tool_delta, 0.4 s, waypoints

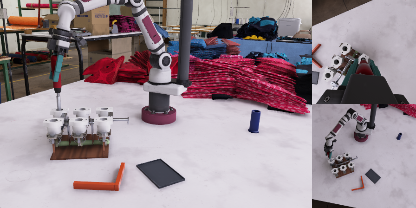R -370 235 1043, -21 96 -16, -58 0 82, 34. Camera 495, 1 30 95, 100 -3 0

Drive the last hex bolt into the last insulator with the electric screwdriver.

R497500508500500500490
